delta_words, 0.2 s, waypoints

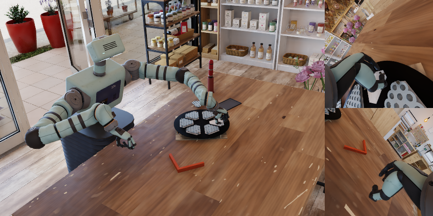R -219 860 1211, 0 100 0, 89 0 -45, 18, tips 14 18 91, 14 60 92, 5 36 62. L 258 968 1549, -2 100 -1, -87 -2 -49, 8, tips 15 -25 91, 15 -54 92, 5 -37 62. Base. Camera 1007, -3 48 88, 100 7 0

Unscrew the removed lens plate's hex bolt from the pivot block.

R right 0 open 1t500500500i500500500m500500500 L right 1 cw 16 close 1t500501500i501500500m500500500 B500500500
